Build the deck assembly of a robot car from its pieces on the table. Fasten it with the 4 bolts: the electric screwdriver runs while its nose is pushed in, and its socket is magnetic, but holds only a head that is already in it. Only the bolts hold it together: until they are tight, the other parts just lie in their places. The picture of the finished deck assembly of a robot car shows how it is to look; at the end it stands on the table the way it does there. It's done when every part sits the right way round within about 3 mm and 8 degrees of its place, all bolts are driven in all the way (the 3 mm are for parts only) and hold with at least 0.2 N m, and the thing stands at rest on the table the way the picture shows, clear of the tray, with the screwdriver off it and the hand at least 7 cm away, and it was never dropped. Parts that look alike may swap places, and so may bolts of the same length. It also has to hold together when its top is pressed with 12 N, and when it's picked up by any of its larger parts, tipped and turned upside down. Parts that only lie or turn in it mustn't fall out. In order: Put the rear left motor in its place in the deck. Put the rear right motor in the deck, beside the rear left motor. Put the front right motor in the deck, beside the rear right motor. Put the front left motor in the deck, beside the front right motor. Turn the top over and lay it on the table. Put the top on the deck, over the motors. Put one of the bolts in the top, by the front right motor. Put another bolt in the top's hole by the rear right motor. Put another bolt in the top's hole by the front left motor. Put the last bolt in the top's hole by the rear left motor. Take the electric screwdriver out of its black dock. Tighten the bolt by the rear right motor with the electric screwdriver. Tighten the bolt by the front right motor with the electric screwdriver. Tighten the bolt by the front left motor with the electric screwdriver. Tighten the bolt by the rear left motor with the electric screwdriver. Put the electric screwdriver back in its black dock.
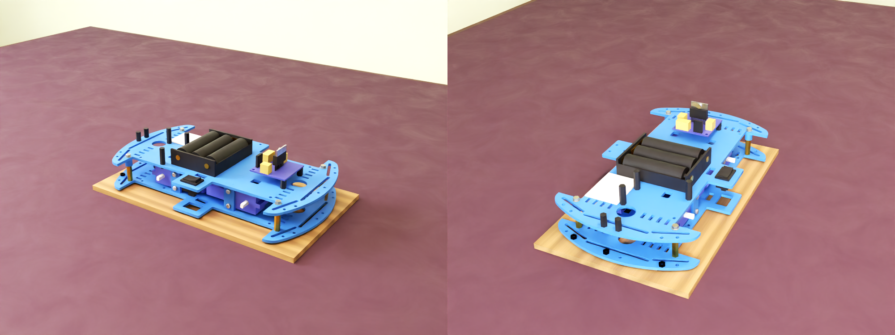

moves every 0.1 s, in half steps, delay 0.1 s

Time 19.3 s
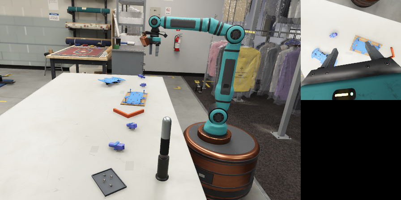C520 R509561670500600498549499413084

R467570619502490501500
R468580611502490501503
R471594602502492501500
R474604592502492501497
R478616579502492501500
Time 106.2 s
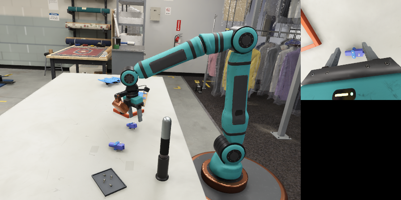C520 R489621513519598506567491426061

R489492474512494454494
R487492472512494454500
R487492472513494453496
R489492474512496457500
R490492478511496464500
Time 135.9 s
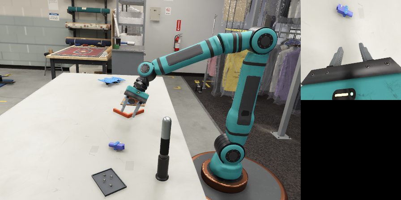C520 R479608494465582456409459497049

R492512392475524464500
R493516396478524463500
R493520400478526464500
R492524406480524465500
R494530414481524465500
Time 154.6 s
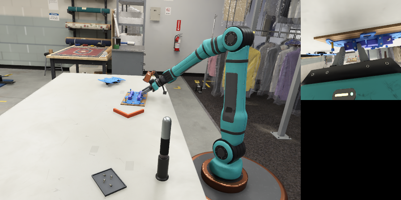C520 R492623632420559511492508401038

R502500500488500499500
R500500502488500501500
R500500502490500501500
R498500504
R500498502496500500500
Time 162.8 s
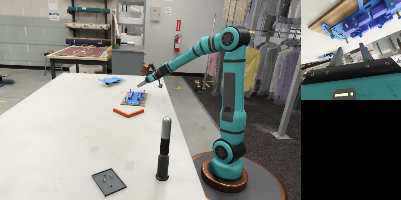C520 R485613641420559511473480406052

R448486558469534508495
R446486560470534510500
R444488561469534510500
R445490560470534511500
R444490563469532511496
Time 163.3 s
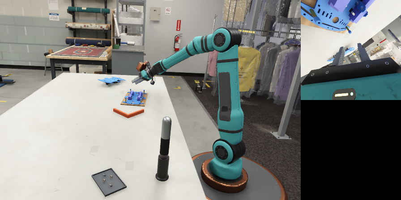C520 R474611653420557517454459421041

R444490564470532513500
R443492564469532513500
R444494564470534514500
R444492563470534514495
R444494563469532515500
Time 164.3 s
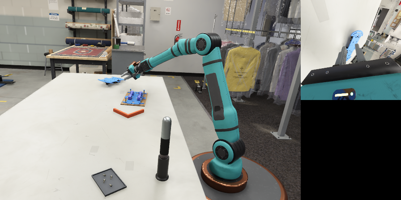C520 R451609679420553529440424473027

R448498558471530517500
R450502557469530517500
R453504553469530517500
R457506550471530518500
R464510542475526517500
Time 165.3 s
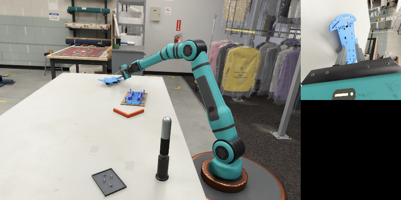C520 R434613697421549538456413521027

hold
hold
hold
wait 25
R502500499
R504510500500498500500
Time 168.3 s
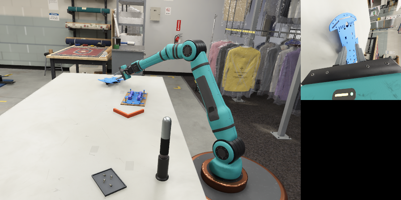C520 R434614698422549538456413521027

R504524503
R502538504500496500500
R494544507
R485538511
R477528513500498500500
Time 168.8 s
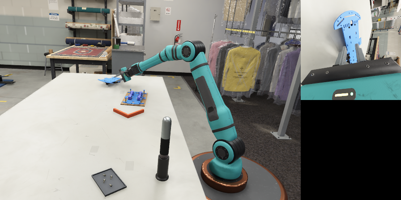C520 R434619698421549537455413521027

R475520513
R478512510
R484508507
R489504505
hold
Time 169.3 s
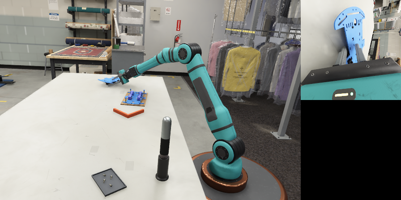C520 R429624701421549536455413520027

hold
hold
R501496497501500502473
hold
hold
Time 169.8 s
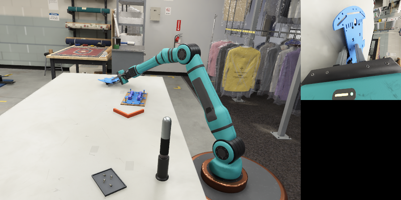C520 R428625701421549536455413520017

hold
hold
hold
hold
hold
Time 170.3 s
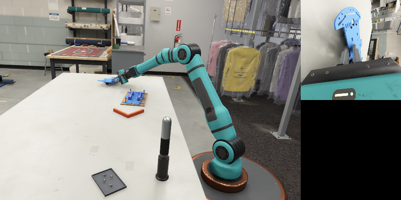C520 R428624702420547537458412521012

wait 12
R503506496
R501496497
R497484499
R494464501
R492446502
R496422500497498495500
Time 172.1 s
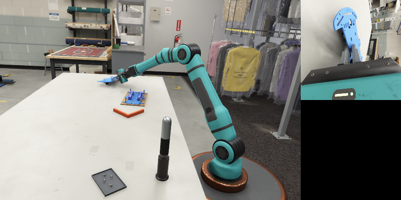C520 R427621702420547537458412521008

R496402497496500495500
R498384492485500501500
R499378485473502504500
R497388481463502506500
R495400477458504508500
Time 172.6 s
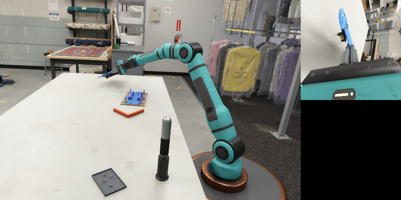C520 R426603701420550533457414527003

R495418474456504508500
R494430470454506506500
R493440469453506506500
R494448467452504505500
R494454467453504504500
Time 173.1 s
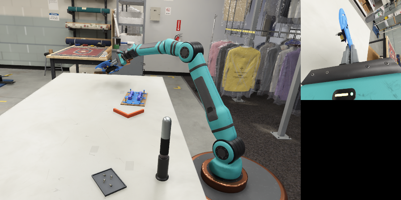C520 R424587696419555519462425554003

R495460466451506502500
R494464467452506500500
R493468465453506500500
R495474464453506497500
R494476464451506496500
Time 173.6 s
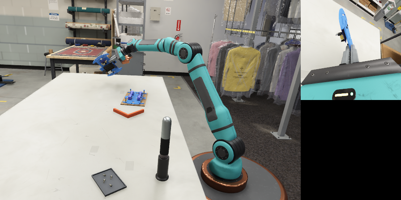C520 R422580690419558503465447578003

R493480465453506493500
R493482463454506492500
R495484462454506491500
R495486462452508491500
R494490462453508490500
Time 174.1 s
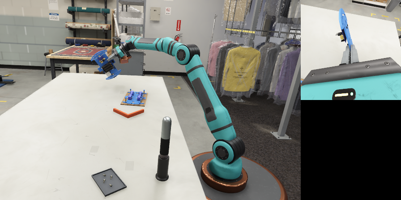C520 R421577682421560487468477592003

R494492462453508489500
R496494461454506487500
R495494461454506486500
R495498461454506485500
R494502463455506483500
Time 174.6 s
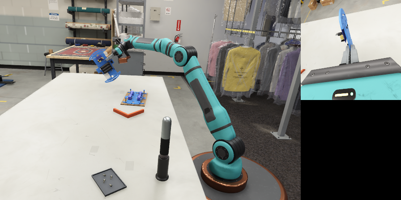C520 R419576675425560472473511596003

R493504463456506480500
R493506461456506478500
R495508462458506478500
R494512462458506478500
R495516464458506477500
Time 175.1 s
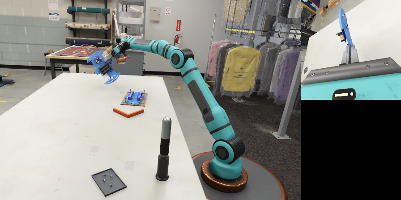C520 R418578668432559457482543588003

R496518465458506476500
R498522465460506473500
R497528465459506472500
R497532466461506472500
R498540466462504470500
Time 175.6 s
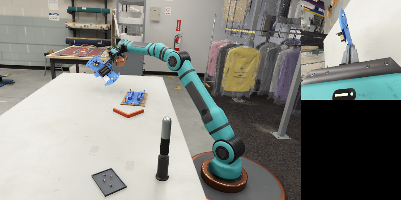C520 R416583661439556444496569573003

R498550468462504470500
R497560470463504470500
R499570472464504470500
R501580473468502469500
R500590479474502474500
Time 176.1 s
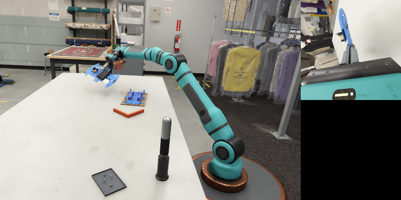C520 R415593655449551431514584552003

R503590484482502481500
R503578492
R504562495495500496500
R503542498
R503526498
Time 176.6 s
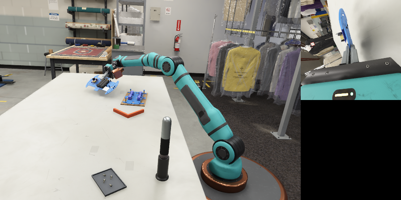C520 R415611652454549426526587542003

hold
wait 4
R502496499
hold
R502496499498500501500
hold
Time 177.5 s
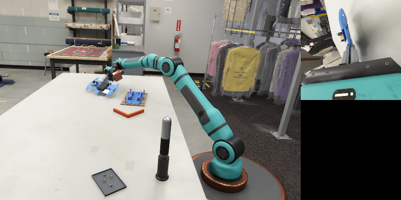C520 R415615652454549426526587541003

R503496498
R502502496
R501508497
R501514497
R502518499500500500514
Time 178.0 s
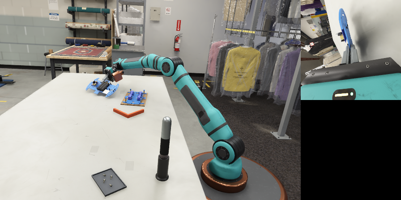C520 R415616652454548425525588541003

R505520504503500498508
R508522509509500495508
R510524513512500493500
R513526513515500491506
R513528513515500491500
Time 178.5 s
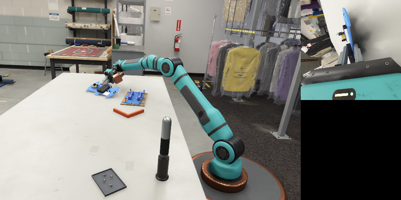C520 R416621653455552427527586544019

R511528514515500490500
R512522516512500493500
R514512519508500495500
R516502518
R514498515503500501505
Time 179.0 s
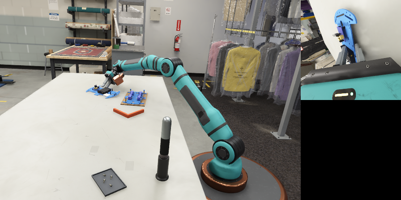C520 R418626656459560432532580551026

R508498509
R505498504500500500496
hold
hold
hold
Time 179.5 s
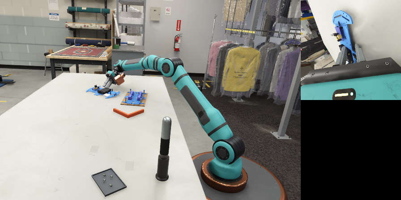C520 R420627659459561433532579552027

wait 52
R503494501
R506486506
R513476513504498502500
R521462522512492504500
R526452526523486507500
R526452524531478510500
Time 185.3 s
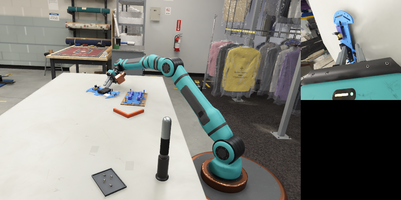C520 R421624661459562433531578554027

R522456516537474510505
R518466506537470510500
R513470495537470510506
R510476489538468511500
R507482486536468509505
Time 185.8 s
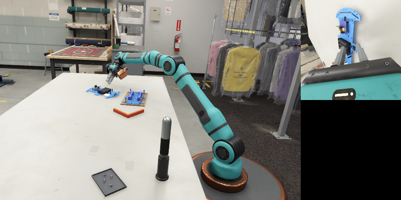C520 R425616664465574442515565575034

R506484483537466507500
R505486480536466505505
R504488476536466505500
R501490474534464503504
R500490472534464503500
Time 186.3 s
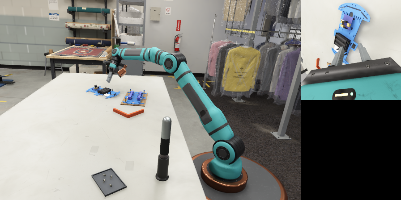C520 R426614660473585455492544589044

R500492472532462500505
R498494469533462500500
R499492469531462499505
R501494469530462498500
R501496468529460497505
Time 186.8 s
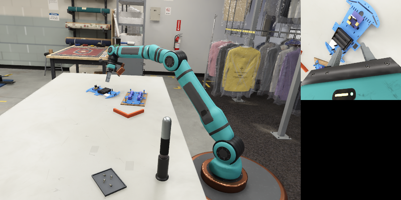C520 R425613655482594470468523592058

R501496470530460495500
R498496471529460494505
R500498470527460492500
R499500471526460492500
R500500471526458491500
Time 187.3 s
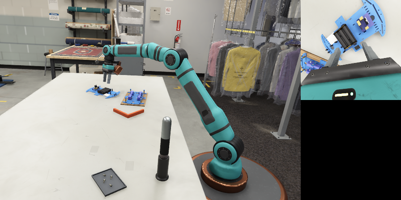C520 R425613649492599485444507582068

R501500473526458490500
R501504474525458487500
R501508479522460486505
R501512483519464488500
R503514487515472490500
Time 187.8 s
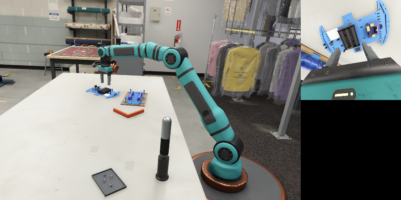C520 R424614644501600501422500563071

R502514493510482493497
R501512494
hold
hold
R503498498
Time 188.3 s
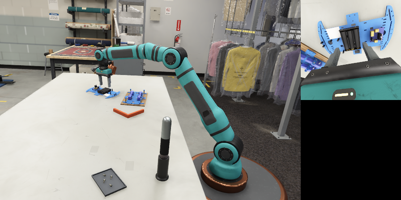C520 R424618643506599509415500552070

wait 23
R502498499
R499508498500502500500
R497518499500506500500
R496532500500508500500
R497538499501508502500
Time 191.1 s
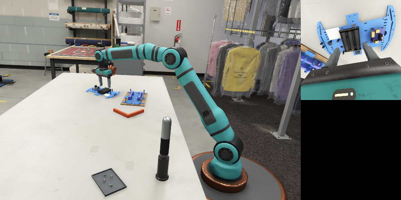C520 R424619643506599509415501553070

R500536500
R503530501
R503520501
R503514501
hold
